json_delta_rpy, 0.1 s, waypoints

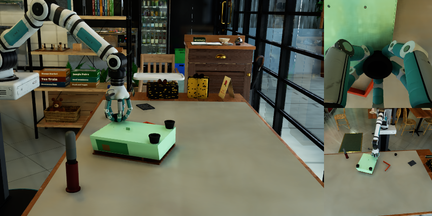R 650 -186 108, 0 0 -100, -33 95 0, 34, tips 0 -25 146, 23 -8 146, 14 20 146, -14 20 146, -24 -8 146. Base. Camera 858 -1695 573, -1 96 -27, 100 1 2

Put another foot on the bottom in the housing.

{"arm": {"position": {"x": 0.3, "y": -0.3, "z": -1.5}, "rotation": {"roll": -0.1, "pitch": -0.1, "yaw": 0.0}, "grip": 0.13, "thumb": {"thumb_x": 0.0, "thumb_y": -1.0, "thumb_z": 0.0}, "index": {"index_x": 1.0, "index_y": 0.0, "index_z": 0.0}, "middle": {"middle_x": 0.0, "middle_y": 1.1, "middle_z": 0.0}, "ring": {"ring_x": -1.0, "ring_y": 0.1, "ring_z": 0.0}, "little": {"little_x": -1.1, "little_y": 0.0, "little_z": 0.0}}, "base": {"forward": -0.3, "left": 0.5, "turn_left": 0.0}}
